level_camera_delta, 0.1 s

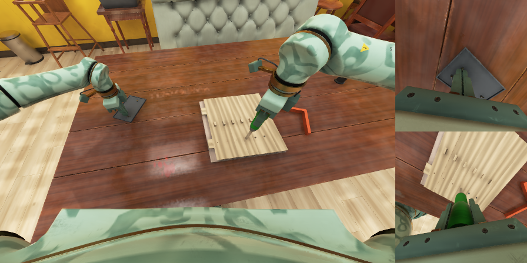R 198 337 244, 0 100 -1, 61 0 79, 37. L -338 486 383, 0 100 0, -25 0 97, 2. Base. Head 0 60. Camera 501, 0 87 50, 100 0 0

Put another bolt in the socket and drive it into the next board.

R501503501499500500483 L500501500500500500499 B500500500
